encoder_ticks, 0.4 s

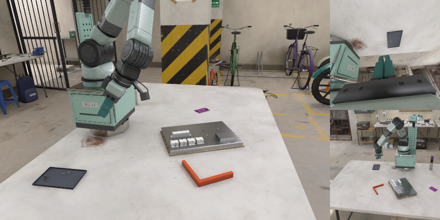R joints 5 38 -46 124 -3 48 124, 168 -310 987, -55 -8 -83, 16 -99 -1, 6. Camera 550 -932 1271, -25 89 -37, 97 26 -2
2108,2475,1530,3456,2014,2589,3463,6

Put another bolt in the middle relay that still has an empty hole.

2035,2349,1540,3487,1967,2562,3398,3
